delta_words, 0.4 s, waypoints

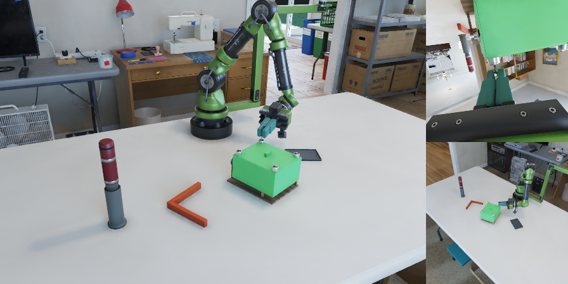R 158 443 979, -51 16 -85, 86 2 -51, 6. Camera 581, 0 44 90, 100 -1 0

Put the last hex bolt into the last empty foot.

R down 3 tipaway 0 close 6
